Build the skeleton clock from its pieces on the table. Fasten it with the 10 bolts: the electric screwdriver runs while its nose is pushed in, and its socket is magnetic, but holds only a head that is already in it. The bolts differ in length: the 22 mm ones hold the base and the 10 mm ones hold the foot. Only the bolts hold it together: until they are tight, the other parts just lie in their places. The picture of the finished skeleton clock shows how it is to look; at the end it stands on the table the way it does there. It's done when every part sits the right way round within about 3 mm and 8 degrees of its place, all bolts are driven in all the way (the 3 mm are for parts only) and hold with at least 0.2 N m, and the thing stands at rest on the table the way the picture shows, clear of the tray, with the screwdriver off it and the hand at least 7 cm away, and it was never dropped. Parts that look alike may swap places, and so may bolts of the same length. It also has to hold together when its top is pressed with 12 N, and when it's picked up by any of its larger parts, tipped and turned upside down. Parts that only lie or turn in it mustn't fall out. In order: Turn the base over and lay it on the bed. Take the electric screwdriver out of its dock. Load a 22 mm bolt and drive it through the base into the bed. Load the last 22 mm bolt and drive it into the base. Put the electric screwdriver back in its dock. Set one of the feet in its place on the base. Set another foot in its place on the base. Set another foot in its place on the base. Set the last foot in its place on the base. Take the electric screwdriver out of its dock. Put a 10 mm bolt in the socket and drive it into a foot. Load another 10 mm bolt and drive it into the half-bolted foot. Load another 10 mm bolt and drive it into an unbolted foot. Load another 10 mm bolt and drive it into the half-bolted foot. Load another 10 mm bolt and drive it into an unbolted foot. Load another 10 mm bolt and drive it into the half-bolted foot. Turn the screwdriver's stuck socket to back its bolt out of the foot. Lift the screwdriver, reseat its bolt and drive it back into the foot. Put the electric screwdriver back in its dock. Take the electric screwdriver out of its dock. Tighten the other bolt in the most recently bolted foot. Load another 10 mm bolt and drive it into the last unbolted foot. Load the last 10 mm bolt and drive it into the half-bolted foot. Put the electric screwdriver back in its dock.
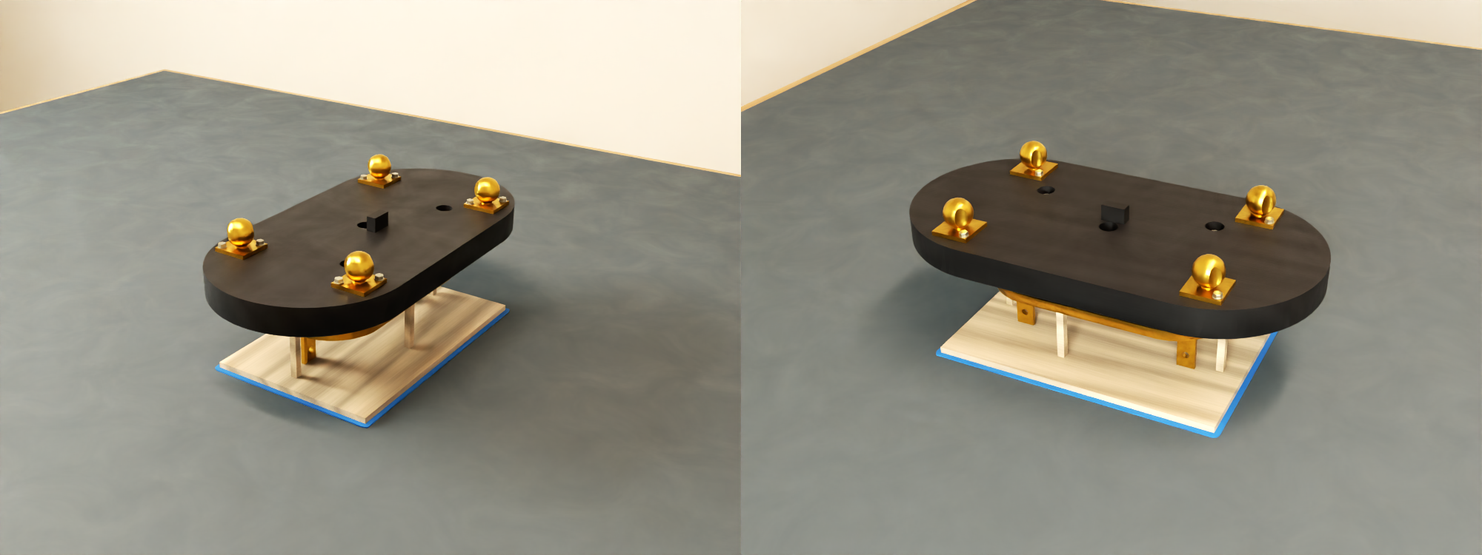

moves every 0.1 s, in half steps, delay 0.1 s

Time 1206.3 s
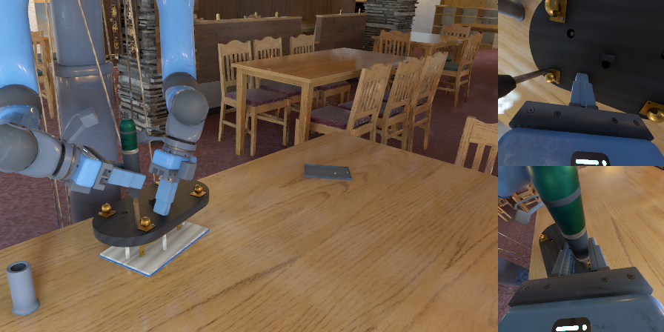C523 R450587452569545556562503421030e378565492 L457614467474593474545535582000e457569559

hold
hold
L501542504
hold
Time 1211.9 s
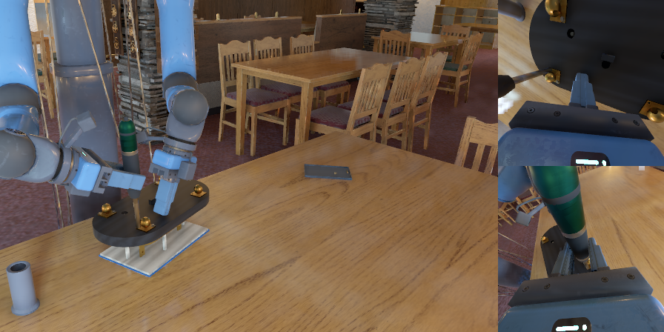C523 R450587451570542558562505422030e378564490 L457614467474593474545536582000e457569559

hold
hold
hold
hold
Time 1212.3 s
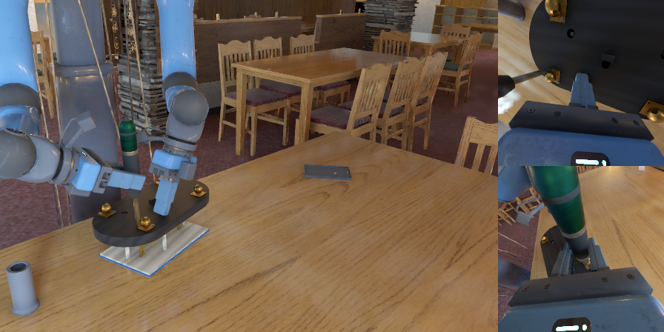C523 R450587451570542558562505422030e378564490 L457614467474593474545536582000e457569559

hold
hold
hold
hold
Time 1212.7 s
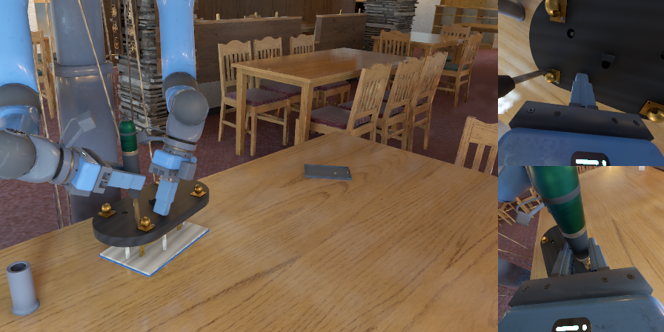C523 R450587451570542558562506422030e378564490 L457614467474593474545536582000e457569559

hold
hold
hold
hold
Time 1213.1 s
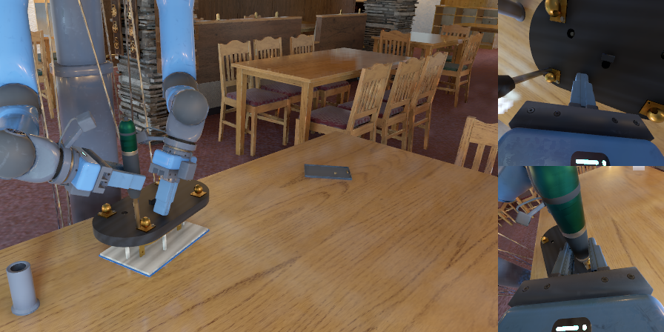C523 R450587451570542558562505422030e378564490 L457614467474593474545536582000e457569559

hold
hold
hold
hold
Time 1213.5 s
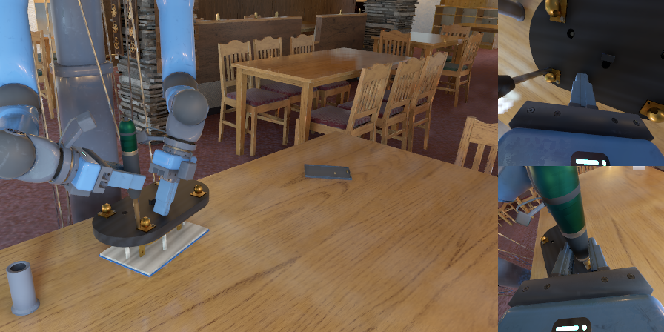C523 R450587451570542558562506422030e378564490 L457614467474593474545536582000e457569559

hold
hold
hold
hold
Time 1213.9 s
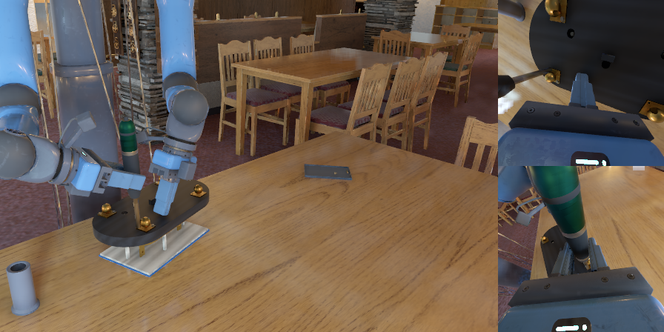C523 R450587451570542558562505422030e378564490 L457614467474593474545536582000e457569559

hold
hold
hold
hold
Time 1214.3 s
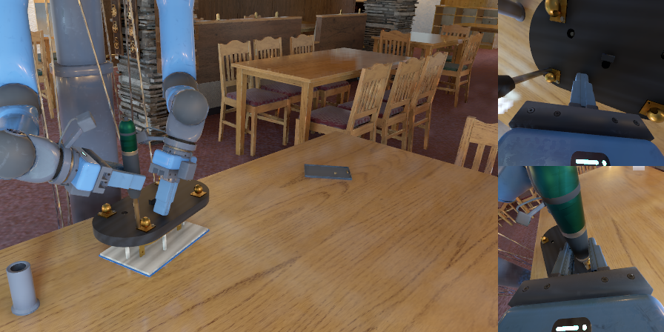C523 R450587451570542558562506422030e378564490 L457614467474593474545536582000e457569559

hold
hold
hold
hold
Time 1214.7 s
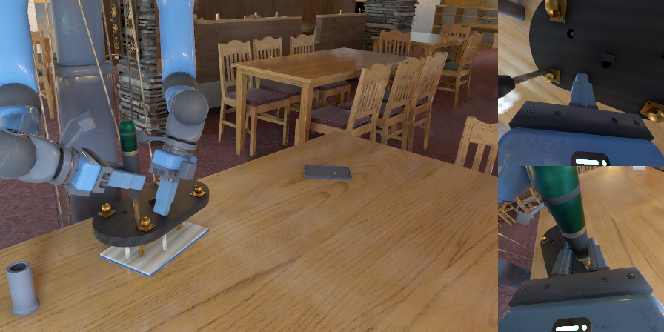C523 R450587451570542558562506422030e378564490 L457614467474593474545536582000e457569559

hold
hold
hold
R497504494507500503500
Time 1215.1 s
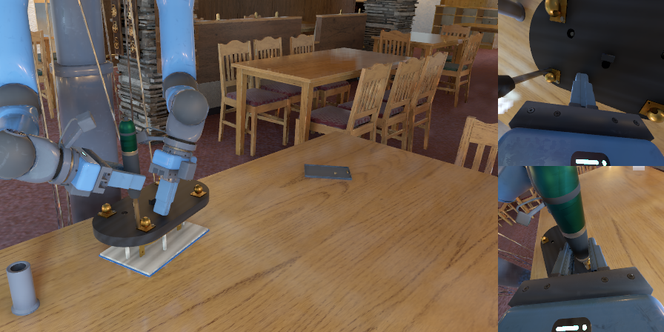C523 R450587451570542558562505422030e378564490 L457614467474593474545536582000e457569559

R497506494505500503500
R498506498503500504500
R498506502499500504500
R499504504497500505500
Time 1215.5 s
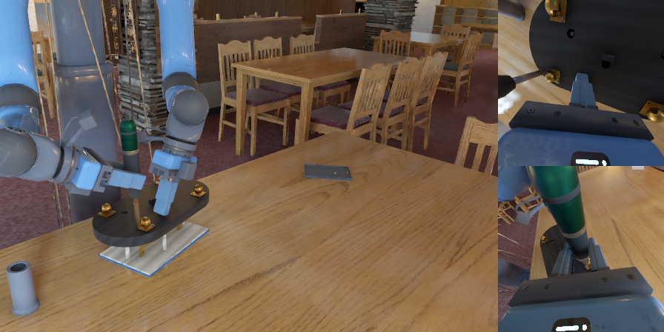C523 R450587452570543557562504421030e378565491 L457614467474593474545535582000e457569559

R499504504497500505500
R498504502497498505500
R496504503497498505500
R498504502497498505500
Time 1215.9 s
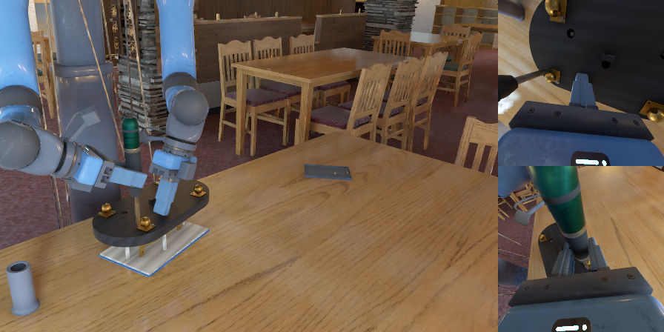C523 R450587453570546555561501421030e378566493 L457614467474593475545535582000e457569559

R501504504495498507500
R500504502
hold
hold
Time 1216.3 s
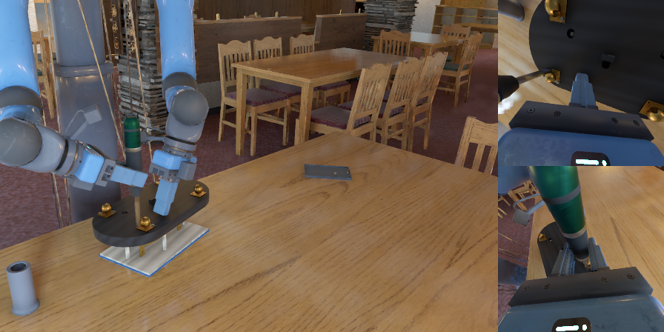C523 R450587453570548554561500421030e377566494 L457614467474593475545535582000e457569559

L499540504
hold
hold
hold
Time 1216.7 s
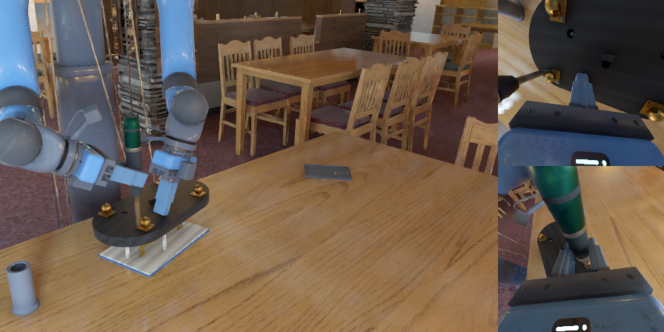C523 R450587453569548554561500421030e377566494 L457614467474593475545535582000e457569559

hold
hold
hold
hold
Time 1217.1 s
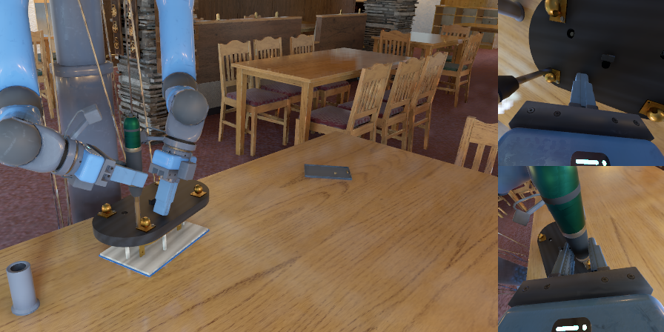C523 R450587453569548554561500421030e378566494 L457614467474593475546535582000e457569559

hold
hold
hold
hold
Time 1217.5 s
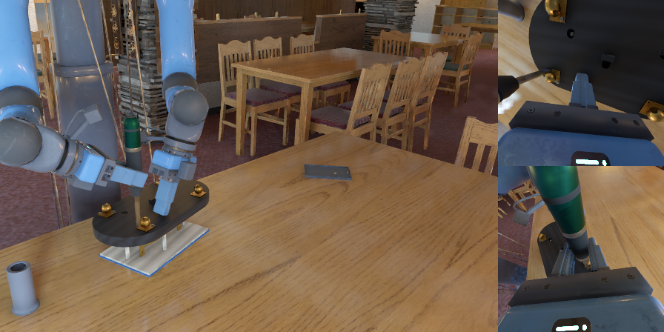C523 R450587453569548554561500421030e378566494 L457614467474593475545535582000e457569559

hold
hold
hold
hold
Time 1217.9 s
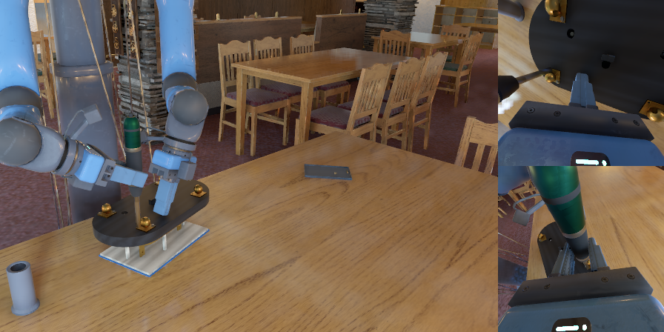C523 R450587453569548554561500421030e378566494 L457614467474593475545535582000e457569559

hold
hold
hold
hold
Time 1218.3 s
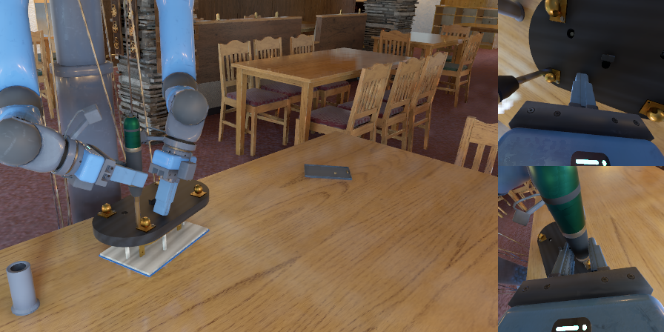C523 R450587453569548554561500421030e378566494 L457614467474593475545535582000e457569559

hold
hold
hold
hold
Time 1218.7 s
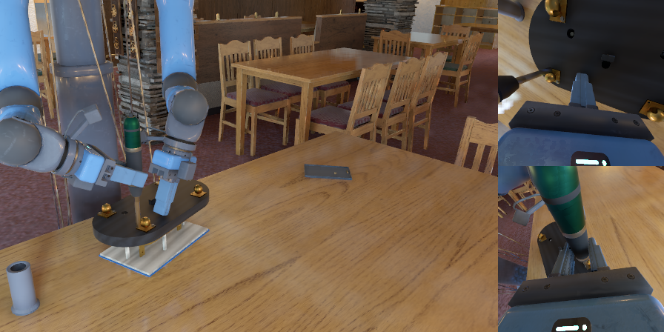C523 R450587453569548554561500421030e378566494 L457614467474593475545535582000e457569559

hold
hold
hold
hold
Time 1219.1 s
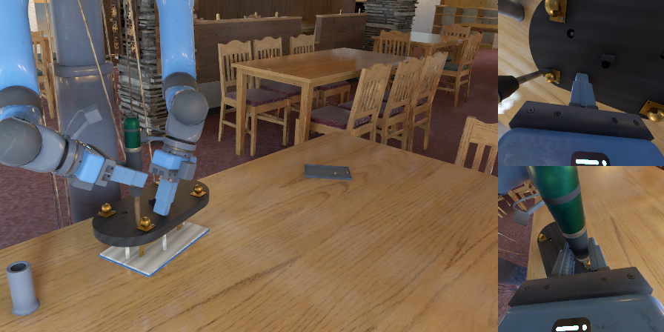C523 R450587453569548554561500421030e378566494 L457614467474593475545535582000e457569559

hold
hold
hold
hold
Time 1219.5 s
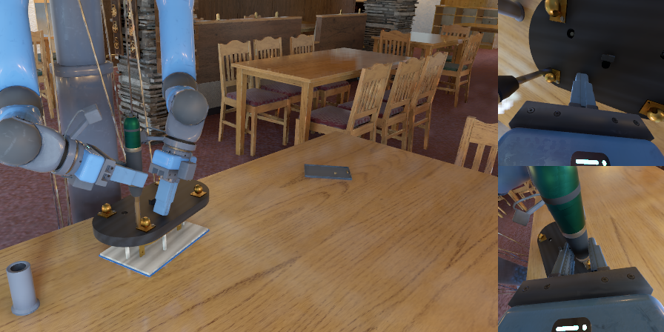C523 R450587453569548554561500421030e378566494 L457614467474593475545535582000e457569559

hold
hold
hold
hold
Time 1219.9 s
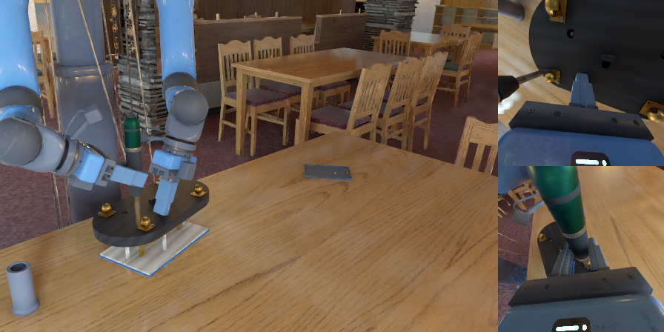C523 R450587453569548554561500421030e378566494 L457614467474593475545535582000e457569559

hold
hold
hold
hold
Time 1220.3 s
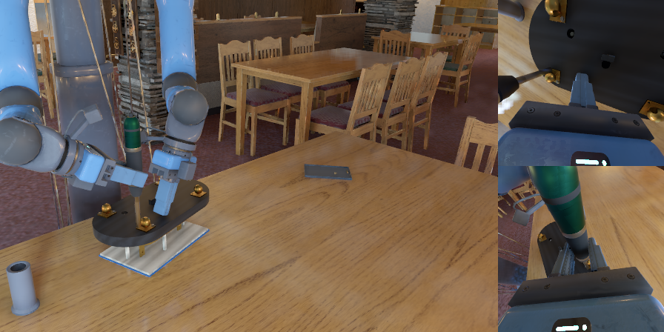C523 R450587453569548554561500421030e378566494 L457614467474593475545535582000e457569559

hold
L501534504
L501526504
L501520504
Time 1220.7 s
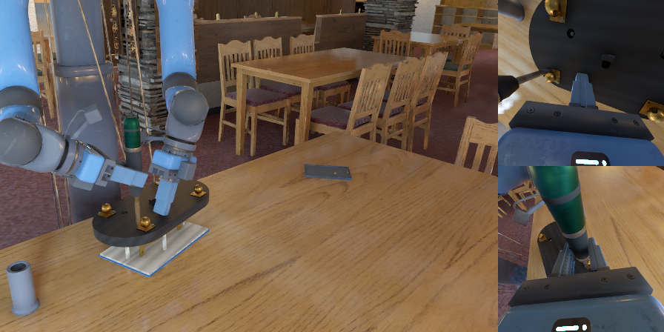C523 R450587453569548554561500421030e378566494 L457614467474593475545535582000e457569559

L501512506
L506500511
L509488517
R497504505494500503500 L509476517503496506500
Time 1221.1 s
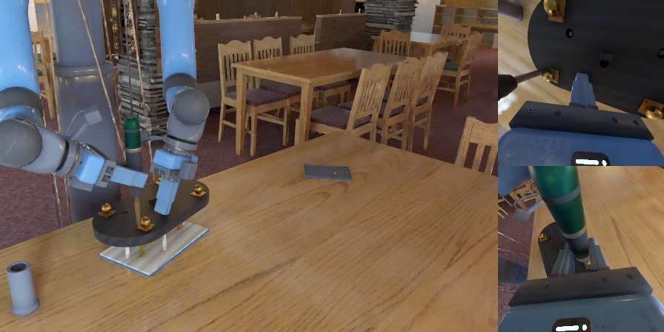C523 R450587453569548555562501421030e378567494 L458614468473594477545533583000e457569559

L506472513502490514514
L503480504502484524507
L501488492503478530509
L498490486503474534500
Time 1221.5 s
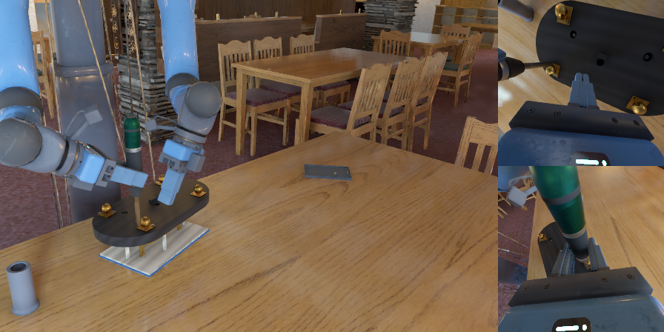C523 R450587453569548554562501421030e377567494 L459609470463590475533537587007e459569560

L496490486502472538497
L498490486502472538500
L498490486504472538510
L498490486504472538500
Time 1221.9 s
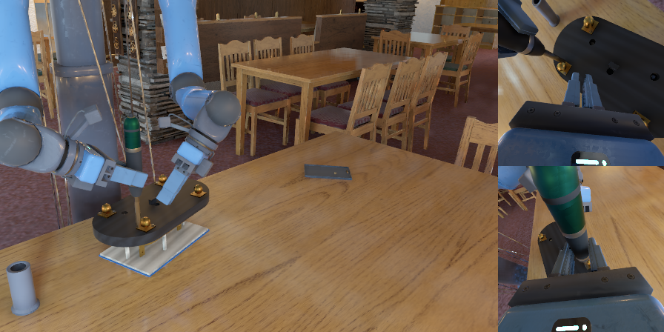C523 R450587453569548554562501421030e377567494 L459606466446577467503540591015e462568559

L498488488506476540503
L500488488510480541500
L500488488512482541503
L500488488513482543500
